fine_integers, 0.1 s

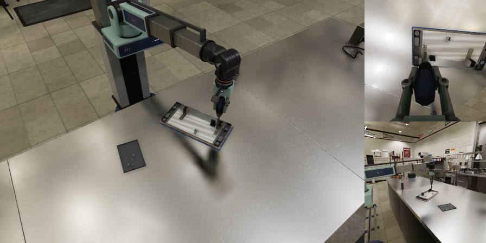R 836 55 928, 1 0 -100, -84 -54 -1, 30. Base. Camera 1359 -471 1647, -56 36 -74, 55 84 -1
83630,5457,92798,-27583,15012,-160,2956,0,0,0

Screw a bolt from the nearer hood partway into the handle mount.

83630,5458,92598,-27581,15014,-163,65,0,0,0
